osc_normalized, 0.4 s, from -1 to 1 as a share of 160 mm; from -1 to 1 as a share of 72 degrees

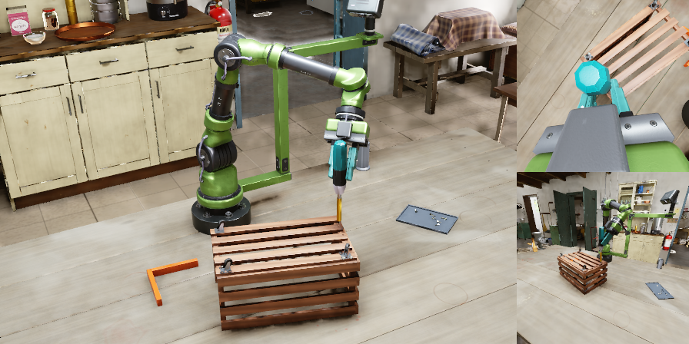R 387 157 286, 42 -42 -80, -71 -71 0, 29. Camera 1514 -548 981, -81 36 -46, 42 90 -4

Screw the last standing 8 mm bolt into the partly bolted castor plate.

[-0.001, -0.006, 0.040, 0.000, 0.000, 0.000, 0.99]
